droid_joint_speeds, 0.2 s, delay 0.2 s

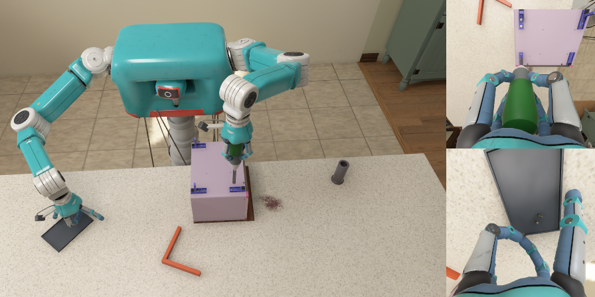R joints 57 54 -47 83 77 -91 -139, 530 -326 41, 0 8 -100, -99 12 1, 0, tips 0 -5 110, 86 0 117, 0 6 110, -81 0 119. L joints 110 50 -72 69 -71 107 -89, 527 207 354, 0 -1 -100, -71 -71 1, 28, tips 0 23 122, 21 0 123, 0 -18 122, -21 0 122. Torso joints 365. Base. Camera 1139 148 1088, -65 2 -76, 5 100 -1

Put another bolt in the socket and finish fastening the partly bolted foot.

[-0.02, 0.00, 0.23, 0.02, 0.22, -0.05, 0.97, 1.00, 0.000, 0.000, 0.000, -0.009, 0.000, 0.005, 0.000, 0.000, 0.000, 0.000, 0.000, 0.000, 0.00, 0.00, 0.00, -0.01, 0.00, 0.00, 0.00, 0.90, 0.000, 0.000, 0.000, 0.000, 0.000, 0.000, 0.000, 0.000, 0.000, 0.000, 0.000, 0.000, 0.000, 0.000, 0.000, 0.00]
